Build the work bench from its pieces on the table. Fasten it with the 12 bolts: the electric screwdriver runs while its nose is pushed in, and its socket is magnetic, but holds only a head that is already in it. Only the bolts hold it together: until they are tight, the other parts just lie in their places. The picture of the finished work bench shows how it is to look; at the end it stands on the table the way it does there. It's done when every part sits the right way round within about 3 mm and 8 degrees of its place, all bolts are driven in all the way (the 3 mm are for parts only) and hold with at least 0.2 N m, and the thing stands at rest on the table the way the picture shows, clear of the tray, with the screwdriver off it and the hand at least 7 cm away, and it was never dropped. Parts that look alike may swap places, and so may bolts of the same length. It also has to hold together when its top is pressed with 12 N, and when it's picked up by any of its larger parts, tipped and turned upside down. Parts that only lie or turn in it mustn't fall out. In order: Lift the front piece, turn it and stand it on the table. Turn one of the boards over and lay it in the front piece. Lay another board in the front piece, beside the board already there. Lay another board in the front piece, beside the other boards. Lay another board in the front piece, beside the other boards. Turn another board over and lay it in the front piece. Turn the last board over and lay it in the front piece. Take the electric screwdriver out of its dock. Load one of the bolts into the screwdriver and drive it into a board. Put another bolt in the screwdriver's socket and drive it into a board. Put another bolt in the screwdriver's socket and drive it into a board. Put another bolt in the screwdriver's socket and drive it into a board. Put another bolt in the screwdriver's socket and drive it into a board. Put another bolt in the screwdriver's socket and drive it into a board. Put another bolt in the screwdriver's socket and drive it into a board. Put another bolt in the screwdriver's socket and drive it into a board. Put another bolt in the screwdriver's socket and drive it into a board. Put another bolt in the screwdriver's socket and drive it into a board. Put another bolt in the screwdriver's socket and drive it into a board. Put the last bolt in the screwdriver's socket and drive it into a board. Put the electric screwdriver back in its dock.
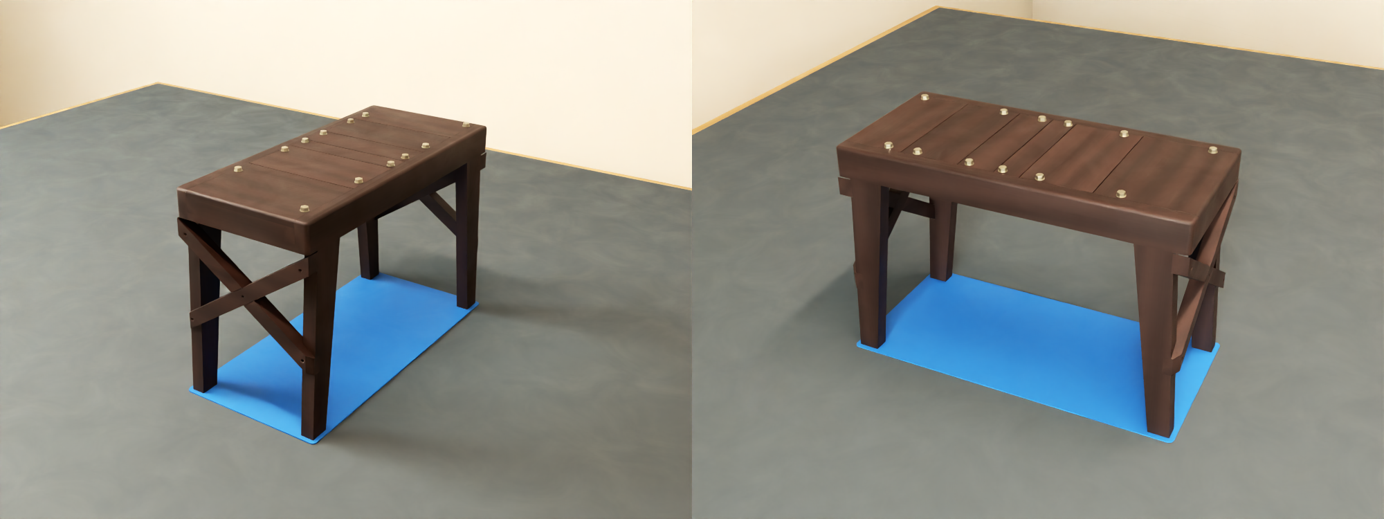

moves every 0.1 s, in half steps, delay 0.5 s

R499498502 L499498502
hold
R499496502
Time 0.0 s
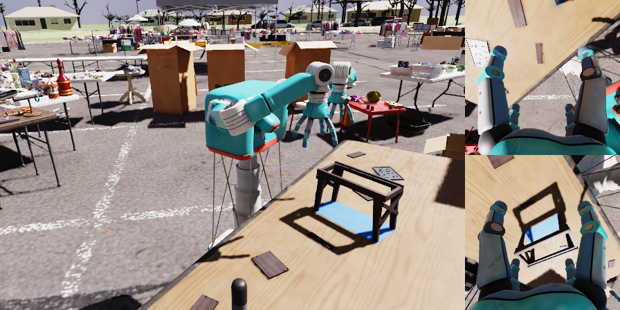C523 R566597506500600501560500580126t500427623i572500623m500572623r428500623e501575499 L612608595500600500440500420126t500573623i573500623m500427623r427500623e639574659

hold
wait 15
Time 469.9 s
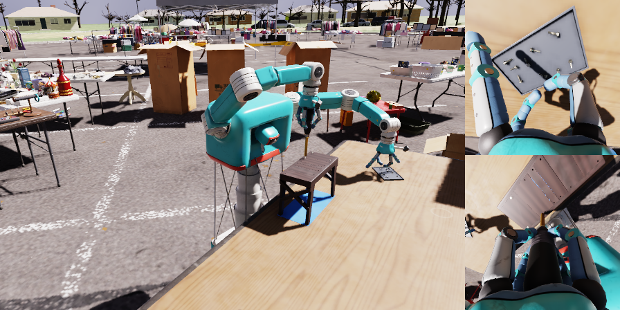C523 R573603562499600500419500559028t500480622i520500623m500521622r480500622e509555530 L684676617500600500530500405010t500512611i594500610m500488611r405500610e654605682

Rt501523487i467497478m507469480r527497484
Rt501523487i467497478m507469480r527497484
Rt501523487i467497478m507469480r527497484
Rt501523487i467497478m507469480r527497484
Rt501523487i467497478m507469480r527497484
Rt501523487i467497478m507469480r527497484
Rt501523487i467497478m507469480r527497484 L499496502500498500500
R499498502t501523487i467497478m507469480r527497484 L502496497497494498500
R499502502t501523487i467497478m507469480r527497484 L507496493494488495500
R499504502t501523487i467497478m507469480r527497484 L517498487493478493500
R499504502t501523487i467497478m507469480r527497484 L525498479490468490500
R497504500t501523486i467497478m507469479r527497483 L532496469485458489500
R496506502t501523487i468497479m507469480r527497484 L537494465484450491500
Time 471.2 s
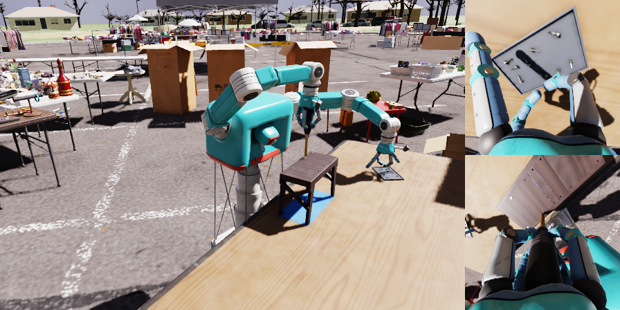C523 R573603562499600500419500559028t500480622i520500623m500521622r480500622e509555530 L684676617500600499532499405010t500512611i594500610m500488611r405500610e654605682

R497508500t501523487i468497478m507469479r527497483 L536496467486452492500
R499508502t501523487i468497478m507469479r527497483 L532496474489460495500
R499508502t501523487i467497479m507469480r527497484 L523496482494472498500
Rt501523487i468497480m507469480r527497484 L514496488496482499500
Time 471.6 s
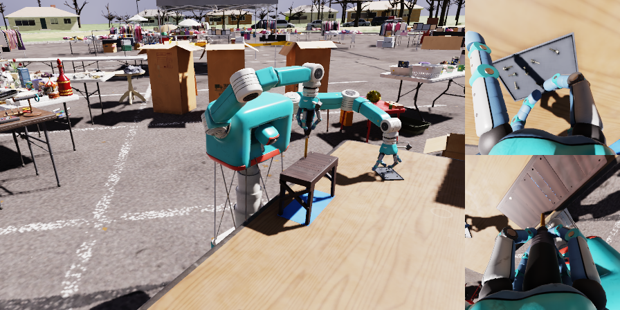C523 R573605562500600500419500559028t500480622i520500623m500521622r480500622e509556530 L690676612508599492553489416010t500512611i594500610m500488611r405500610e654606680

R498508499t501523487i468497480m507469480r527497484 L506496495
R497508500t501523487i468497480m507469480r527497484
R497510500t501523487i468497480m507469480r527497484 L500496500500500500500
Rt501523487i468497480m507469480r527497484
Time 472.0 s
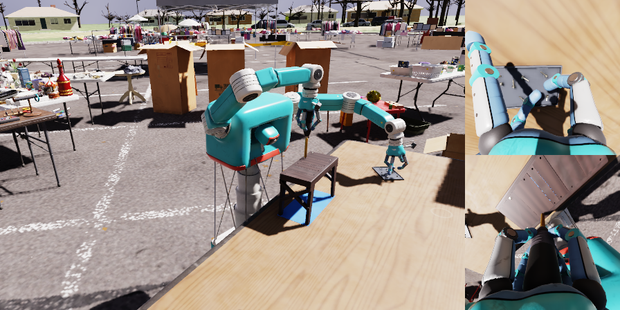C523 R573605563500600499419500559028t500480622i520500623m500521622r480500622e509556529 L697676606514598488575481436010t500512611i594500610m500488611r405500610e654608675

R500512500t501523487i468497480m507469480r527497484
Rt501523487i468497480m507469480r527497484
Rt501523487i468497480m507469480r527497484
Rt501523487i468497480m507469480r527497484
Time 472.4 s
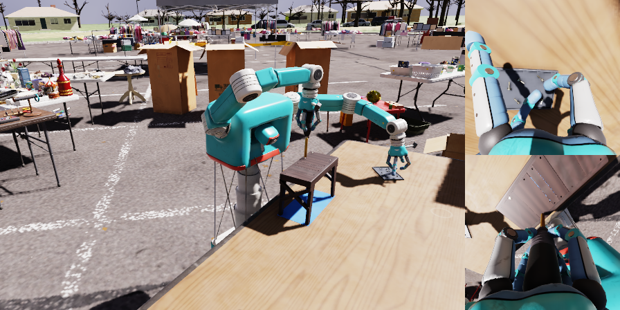C523 R573606563500600499419500559028t500480622i520500623m500521622r480500622e509556529 L698676606515598488577481439010t500512611i594500610m500488611r405500610e654608674

Rt501523487i468497480m507469480r527497484
Rt501523487i468497480m507469480r527497484
Rt501523487i468497480m507469480r527497484
Rt501523487i468497480m507469480r527497484
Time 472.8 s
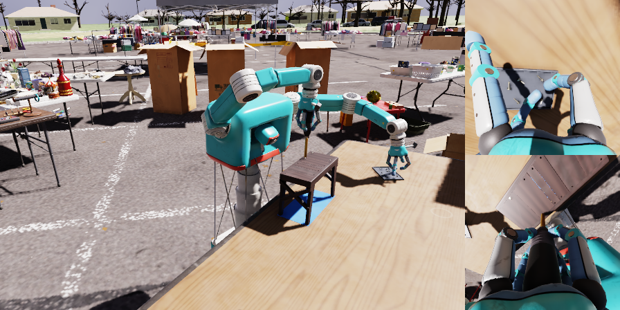C523 R573606563500600499419500559028t500480622i520500623m500521622r480500622e509556529 L698676606515598488577481439010t500512611i594500610m500488611r405500610e654609674

Rt501523487i468497480m507469480r527497484
Rt501523487i468497480m507469480r527497484
Rt501523487i468497480m507469480r527497484
Rt501523487i468497480m507469480r527497484
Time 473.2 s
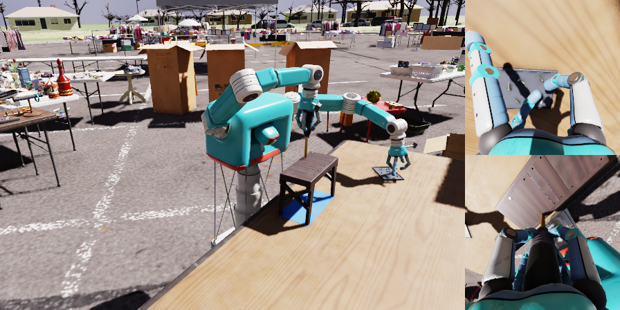C523 R573606563500600499419500559028t500480622i520500623m500521622r480500622e509556529 L698676606515598488577481439010t500512611i594500610m500488611r405500610e654609674

Rt501523487i468497480m507469480r527497484
Rt501523487i468497480m507469480r527497484
Rt501523487i468497480m507469480r527497484
Rt501523487i468497480m507469480r527497484
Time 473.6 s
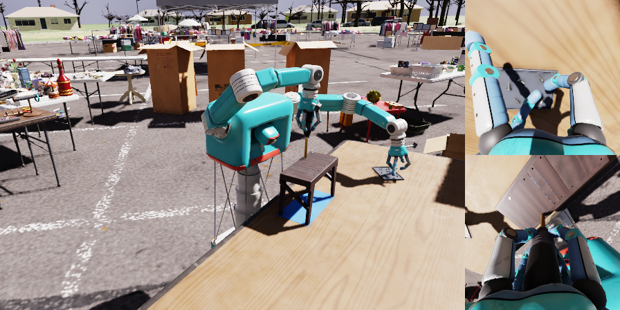C523 R573606563500600499419500559028t500480622i520500623m500521622r480500622e509556529 L698676606515598488577481439010t500512611i594500610m500488611r405500610e654608674

Rt501523487i468497480m507469480r527497484
Rt501523487i468497480m507469480r527497484
Rt501523487i468497480m507469480r527497484
Rt501523487i468497480m507469480r527497484
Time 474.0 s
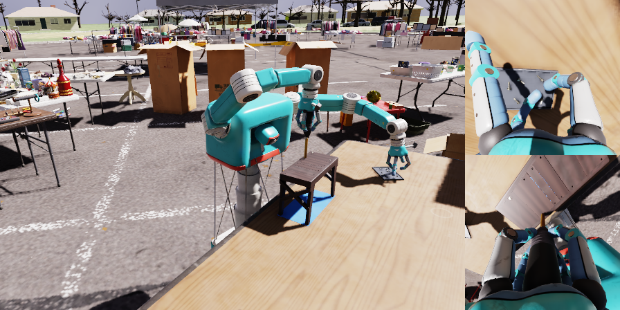C523 R573606563500600499419500559028t500480622i520500623m500521622r480500622e509556529 L698676606515598488577481439010t500512611i594500610m500488611r405500610e654608674

Rt501523487i468497480m507469480r527497484
Rt501523487i468497480m507469480r527497484
Rt501523487i468497480m507469480r527497484
Rt501523487i468497480m507469480r527497484
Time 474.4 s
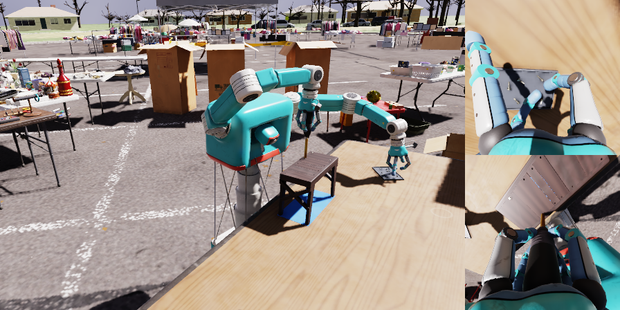C523 R573606563500600499419500559028t500480622i520500623m500521622r480500622e509556529 L698676606515598488577481439010t500512611i594500610m500488611r405500610e654608674

Rt501523487i468497480m507469480r527497484
Rt501523487i468497480m507469480r527497484
Rt501523487i468497480m507469480r527497484
Rt501523487i468497480m507469480r527497484
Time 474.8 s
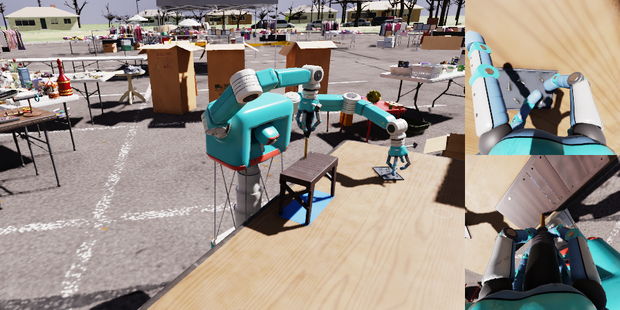C523 R573606563500600499419500559028t500480622i520500623m500521622r480500622e509556529 L698676606515598488577481439010t500512611i594500610m500488611r405500610e654608674

Rt501523487i468497480m507469480r527497484
Rt501523487i468497480m507469480r527497484
Rt501523487i468497480m507469480r527497484
Rt501523487i468497480m507469480r527497484
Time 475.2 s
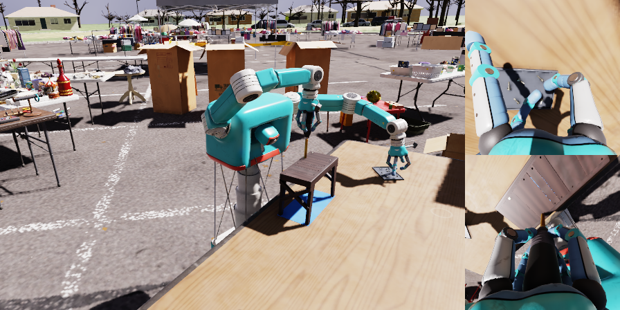C523 R573606563500600499419500559028t500480622i520500623m500521622r480500622e509556529 L698676606515598488577481439010t500512611i594500610m500488611r405500610e654608674

Rt501523487i468497480m507469480r527497484
Rt501523487i468497480m507469480r527497483
Rt501523487i468497480m507469480r527497483
R497504500500500500500t501523487i468497480m507469480r527497484
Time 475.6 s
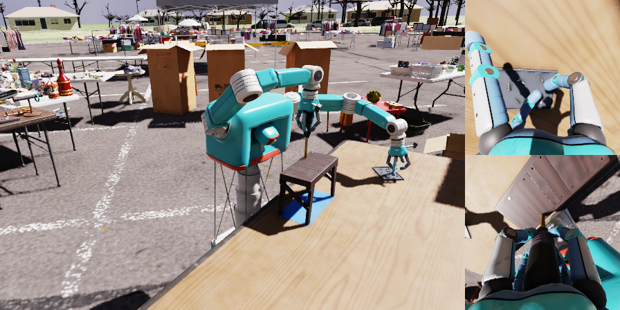C523 R573607563500600499419500559028t500480622i520500623m500521622r480500622e509556529 L698676606515598488577481439010t500512611i594500610m500488611r405500610e654608674

Rt501523487i468497480m507469480r527497484
Rt501523487i468497480m507469480r527497484
Rt501523487i468497480m507469480r527497484
R499502502t501523487i468497480m507469480r527497484
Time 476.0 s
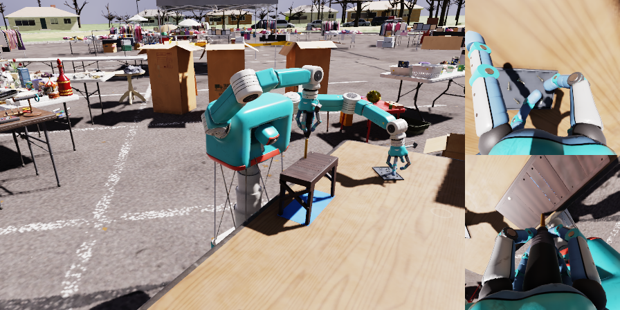C523 R573607563500600499419500558028t500480622i520500623m500521622r480500622e509556529 L698676606515598488577481439010t500512611i594500610m500488611r405500610e654608674

R499498502t501523487i468497480m507469480r527497484
R499492502t501523487i468497480m507469480r527497483
R497486500t501523487i468497480m507469480r527497484
R497482500t501523487i468497479m507469480r527497483 L499496502
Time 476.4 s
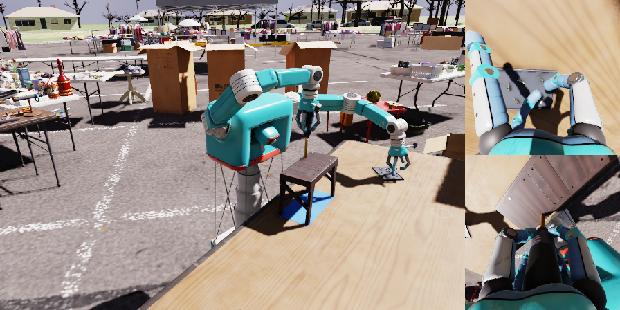C523 R573607563500600499419500559028t500480622i520500623m500521622r480500622e509556529 L698676606515598488577481439010t500512611i594500610m500488611r405500610e654608674

R499476502t501523486i466498476m507469480r527497483
R499474504t501523486i465498476m507469480r527497483
R498478503t501523486i466497477m507469480r527497483
R499482502t501523487i467497478m507469480r527497484
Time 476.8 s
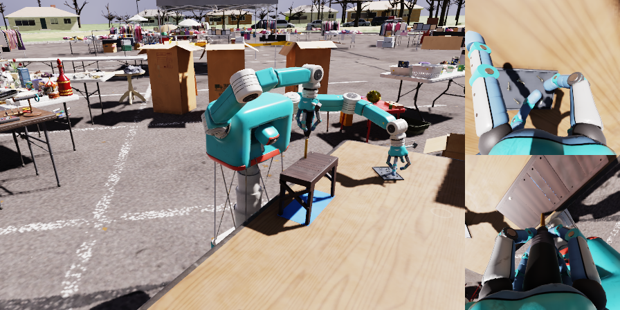C523 R573606562499600499419500559028t500480622i520500623m500521622r480500622e509556529 L698676606515598488577481439010t500512611i594500610m500488611r405500610e654609674

R499486502t501523487i467497478m507469480r527497484
Rt501523486i466497477m507469480r527497483
R499494502t501523486i466497477m507469480r527497483
Rt501523486i466497477m507469480r527497483
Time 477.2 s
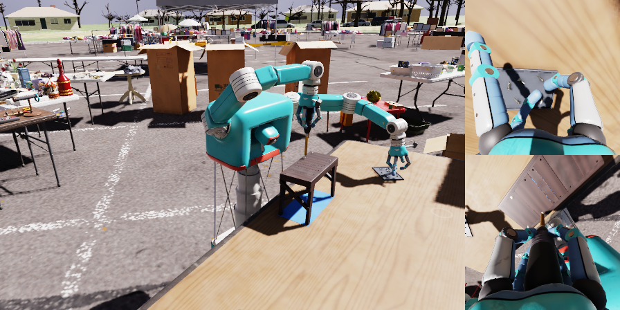C523 R573601563500600499419500558028t500480622i520500623m500521622r480500622e509555530 L698676606515598488577481439010t500512611i594500610m500488611r405500610e654608674

Rt501523486i466497477m507469480r527497483
Rt501523486i466497477m507469480r527497483
Rt501523486i466497477m507469480r527497483
Rt501523486i466497477m507469479r527497483
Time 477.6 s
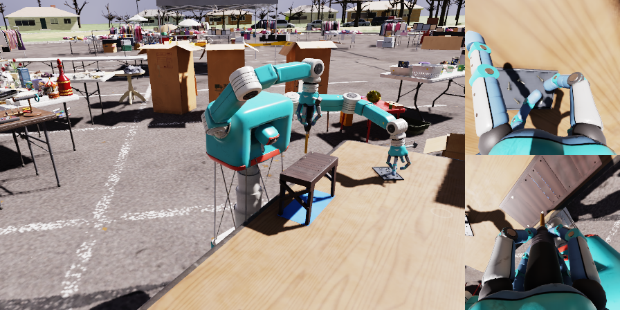C523 R573600562500600500419500559028t500480622i520500623m500521622r480500622e509554531 L698676606515598488577481439010t500512611i594500610m500488611r405500610e654608674

Rt501523486i466497477m507469479r527497483
Rt501523486i466497477m507469480r527497483
Rt501523486i466497477m507469480r527497483
Rt501523486i466497477m507469480r527497483
Rt501523486i466497477m507469480r527497483
Rt501523486i466497477m507469480r527497483
Rt501523486i466498477m507469480r527497483
Rt501523486i466498477m507469480r527497483
Rt501523486i466498477m507469480r527497483
Rt501523487i466498477m507469480r527497484
Rt501523487i466498477m507469480r527497484
Rt501523486i466498477m507469480r527497483
Rt501523486i466498477m507469480r527497483
Rt501523486i466498477m507469480r527497483
Rt501523487i466498477m507469480r527497484
Rt501523487i466498477m507469480r527497484
Rt501523486i466498477m507469480r527497483
Rt501523486i466498477m507469480r527497483
Rt501523486i466498477m507469480r527497483
Rt501523487i466498477m507469480r527497484
Rt501523487i466498477m507469480r527497484
Rt501523487i466498477m507469480r527497484
Rt501523486i466498477m507469480r527497483
Rt501523486i466498477m507469480r527497483
Rt501523486i466498477m507469480r527497483
Rt501523487i466498477m507469480r527497484
Rt501523487i466498477m507469480r527497484
Rt501523487i466498477m507469480r527497484
Rt501523486i466498477m507469480r527497483
Rt501523486i466498477m507469480r527497483
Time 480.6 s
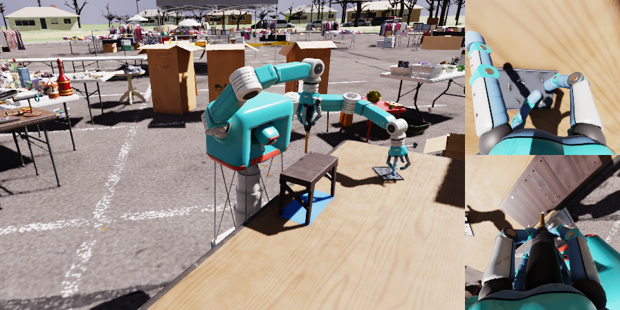C523 R573600562500600500419500558028t500480622i520500623m500521622r480500622e509554531 L698676606515598488577481439010t500512611i594500610m500488611r405500610e654608674

Rt501523487i466498477m507469480r527497484
Rt501523487i466498477m507469480r527497484
Rt501523487i466498477m507469480r527497484
Rt501523486i466498477m507469480r527497483
Rt501523486i466498477m507469480r527497484
Rt501523487i466498477m507469480r527497484
Rt501523487i466498477m507469480r527497484 L499500502
Rt501523487i466498477m507469480r527497484 L499506502
Rt501523486i466498476m507469480r527497483 L499516502500498500500
Rt501523486i466498476m507469480r527497483 L500526500500496500500
Rt501523486i466498477m507469480r527497483 L500532500500496500500
Rt501523486i466498477m507469480r527497483 L499530502
Rt501523487i466498477m507469480r527497484 L499522502
Rt501523487i466498477m507469480r527497484 L499514502
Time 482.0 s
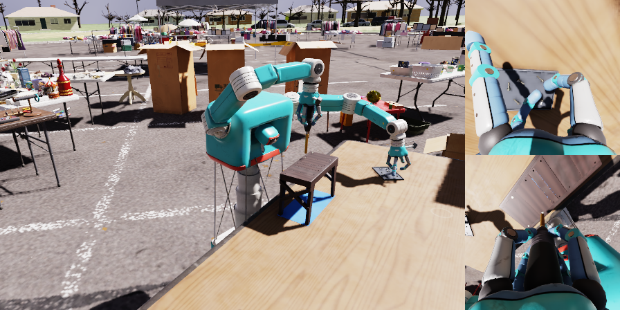C523 R573600562500600500419500558028t500480622i520500623m500521622r480500622e509554531 L698677606515598488577481439010t500512611i594500610m500488611r405500610e654609674

Rt501523486i466498476m507469480r527497483 L499506502t500495500i502500498m500505500r499500499
Rt501523486i466498476m507469480r527497483
R499496502t501523486i466498477m506469480r527497484 Lt500495500
Rt501523487i466498477m506469480r527497484 Lt500494500m500504501
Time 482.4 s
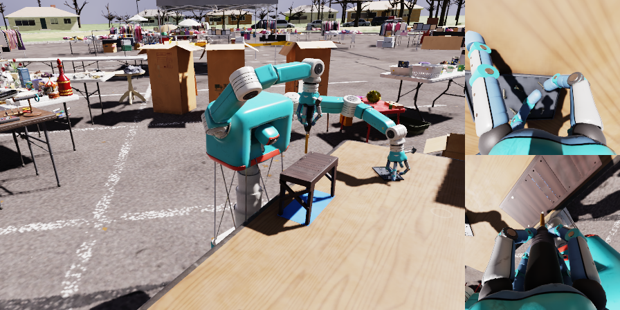C523 R573600562500600500419500558028t500480622i520500623m500521622r480500622e509554531 L698684606515598488578481441010t500512611i594500610m500488611r405500610e654613672

Rt501523487i466498477m506469480r527497484 Lm500504501
Rt501523486i466498476m506469480r527497483 Lt500499499m500501500
Rt501523486i466498476m506469480r527497483 Lt500498497i500500499m500503497r501500500
Rt501523486i466498477m506469480r527497484 Li498500502r502500502
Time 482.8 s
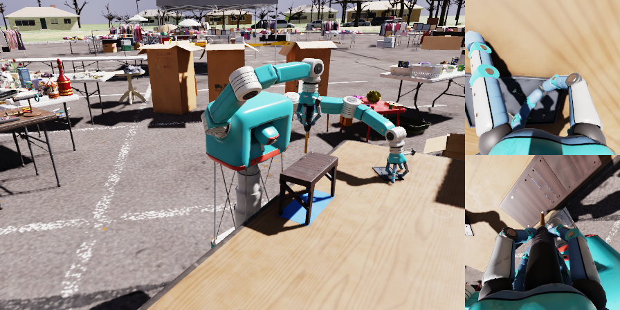C523 R573600563500600500419500558028t500480622i520500623m500521622r480500622e509554531 L698686606515598488578481441001t500508612i594500610m500493610r406500610e654613672

Rt501523487i466498477m506469480r527497484 Lt500496497i497500502m500505497r503500502
Rt501523487i466498477m506469480r527497484 L499498502t500496498i498500502m500504498r502500502
Rt501523486i466498476m506469480r527497483 L499494502502500501500i498500501
Rt501523486i466498476m506469480r527497483 L494488501505500504500i496500503r504500503
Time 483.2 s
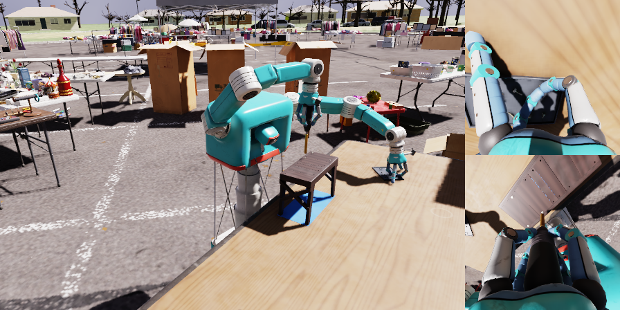C523 R573600563500600500419500558028t500480622i520500623m500521622r480500622e509554531 L698686606515598488578481441000t500505612i594500611m500494611r406500610e654613672

Rt501523486i466498476m506469480r527497483 L489484502509500509500m500505497r503500502
Rt501523486i466498477m506469480r527497484 L483486500511500515500i496500503r502500501
Rt501523486i466498477m506469480r527497484 L480494498513500519500i498500501r501500501
Rt501523486i466498476m506469480r527497483 L481500499511500515500r502500501
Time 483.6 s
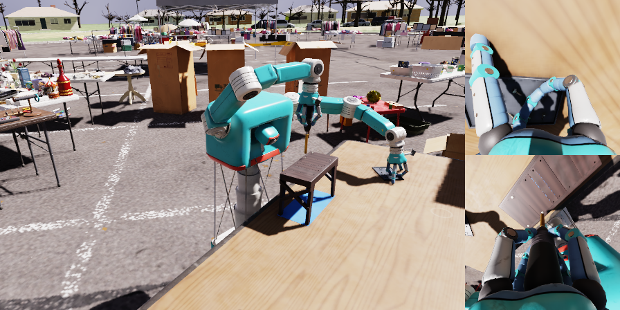C523 R573600562500600500419500558028t500480622i520500623m500521622r480500622e509554531 L698686606515598488578481441000t500505611i591500613m500494610r409500613e654613672

Rt501523486i466498476m506469480r527497483 L488504499509500509500
Rt501523486i466498476m506469480r527497483 L494504501i498500501r501500500
Rt501523487i466498477m506469480r527497484 L497504500t500498499m500503498r499500500
Rt501523487i466498477m506469480r527497484 Lt500499500i499500500m500501500
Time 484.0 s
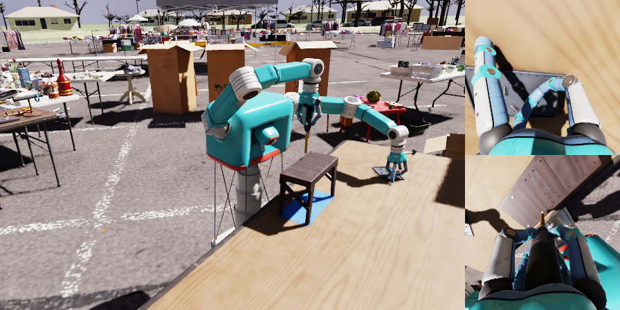C523 R573600563500600500419500558028t500480622i520500623m500521622r480500622e509554531 L695684606506600495580492440000t500505612i586500616m500494611r413500616e653613666

Rt501523486i466498476m506469480r527497483 Lt500501500i501500500m500499500
Rt501523486i466498476m506469480r527497483 Lt500503500m500497500
Rt501523486i466498476m506469480r527497483 Lt500504500m500496500r499500499
Rt501523486i466498477m506469480r527497484 Lt500505500m500495500
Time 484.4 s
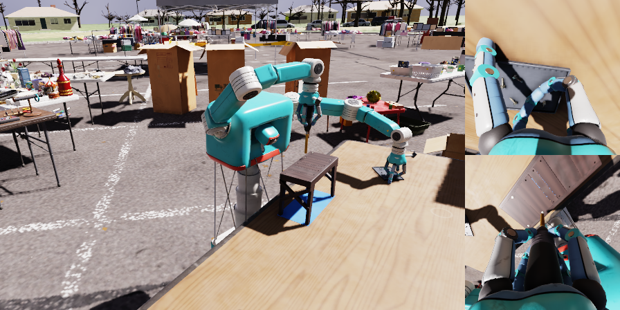C523 R573600562500600500419500558028t500480622i520500623m500521622r480500622e509554531 L693685605500600500580500440000t500505612i585500617m500494611r414500617e653614663

Rt501523486i466498477m506469480r527497484 Li498500501m500497500
Rt501523486i466498476m506469480r527497483 Li497500501r501500500
Rt501523486i466498476m506469480r527497483 Lr501500501
Rt501523486i466498476m506469480r527497483 Li500500499
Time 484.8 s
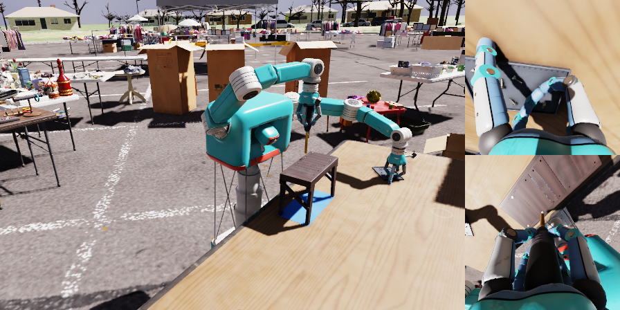C523 R573600562500600500419500558028t500480622i520500623m500521622r480500622e509554531 L693686605500600500580500440000t500506612i586500617m500493611r413500616e653615663

Rt501523486i466498476m506469480r527497483 Li499500500r502500501
Rt501523486i466498477m506469480r527497484 Li499500501r501500501
Rt501523486i466498477m506469480r527497484 Li501500500
Rt501523486i466498476m506469480r527497483 Li500500501r501500501
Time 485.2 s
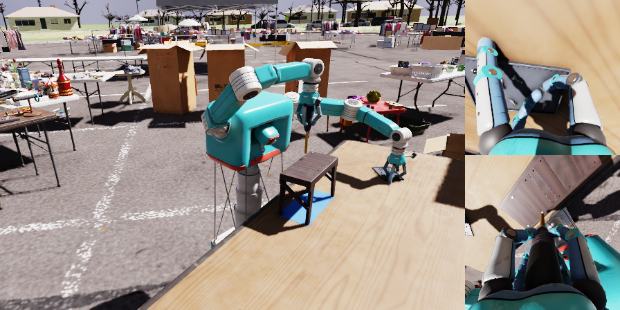C523 R573600562500600500419500558028t500480622i520500623m500521622r480500622e509554531 L693686605500600500580500440007t500510612i586500617m500489611r413500615e653615663

Rt501523486i466498476m506469480r527497483 Li499500501r501500500
Rt501523486i466498476m506469480r527497483 Li498500501r500500499
Rt501523486i466498476m506469480r527497483 L499500502r501500501
Rt501523486i466498476m506469480r527497483 L499502502
Rt501523486i466498476m506469480r527497483 L499506502
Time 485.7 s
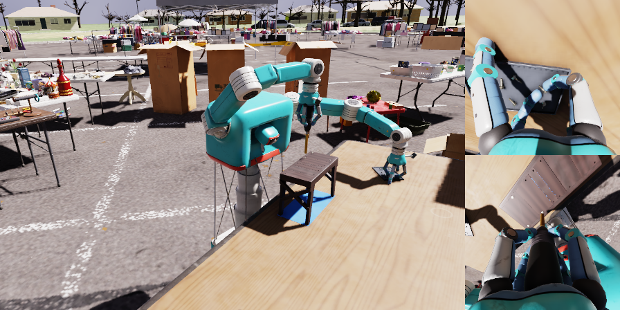C523 R573600562500600500419500558028t500480622i520500623m500521622r480500622e509554531 L693686605500600500580500440008t500510612i586500616m500489611r413500616e653615663

Rt501523486i466498476m506469480r527497483 L499508502t500498499i507500495m500501500r494500495
Rt501523486i466498476m506469480r527497483 Lt500495500i510500493m500505500r491500493
Rt501523486i466498476m506469480r527497483
Rt501523486i466498476m506469480r527497483 Lt500496501m500504501
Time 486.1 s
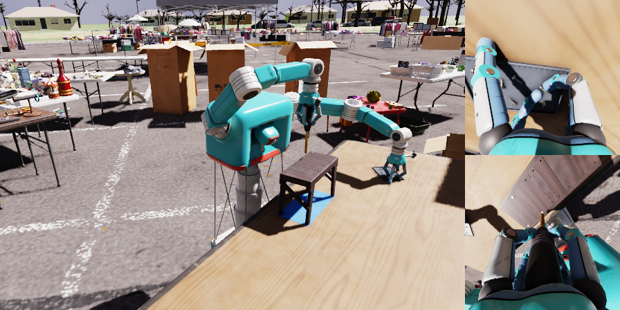C523 R573600562500600500419500558028t500480622i520500623m500521622r480500622e509554531 L693686605500600500580500440008t500510612i586500616m500489611r413500616e653615663

Rt501523486i466498476m506469480r527497483 Lt500501501m500500501
Rt501523486i466498476m506469480r527497483 Lt500499499i499500500m500503498r501500500
Rt501523486i466498476m506469480r527497483 Lt500498498i497500502m500504497r503500502
Rt501523486i466498476m506469480r527497483 Li495500504r505500504
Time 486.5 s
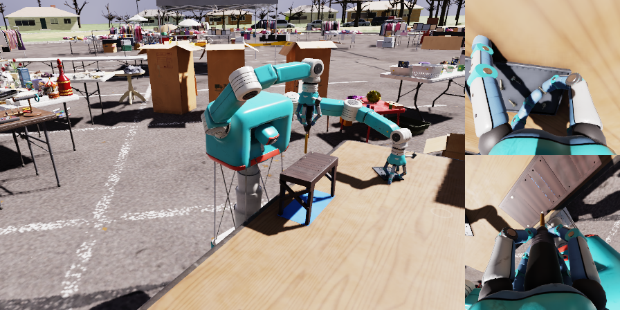C523 R573600563500600500419500558028t500480622i520500623m500521622r480500622e509554531 L693686605500600500580500440001t500507610i593500611m500492610r407500612e652615663

Rt501523486i466498476m506469480r527497483
Rt501523486i466498476m506469480r527497483 Li497500503r503500503
Rt501523486i466498476m506469480r527497483 Li496500503r504500503
Rt501523486i466498476m506469480r527497483 Li496500503r504500503
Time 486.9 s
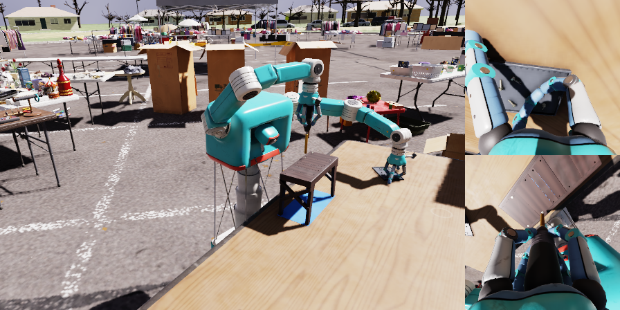C523 R573600563500600500419500558028t500480622i520500623m500521622r480500622e509554531 L693686605500600500580500440000t500505610i595500610m500494610r405500610e652615663

Rt501523486i466498476m506469480r527497483 L499498502i497500502r503500502
Rt501523486i466498476m506469480r527497483 L499494502i497500502r503500502
Rt501523486i466498476m506469480r527497483 L499488502i497500502r503500502
Rt501523486i466498476m506469480r527497483 L499482502i496500502m500504497r504500503
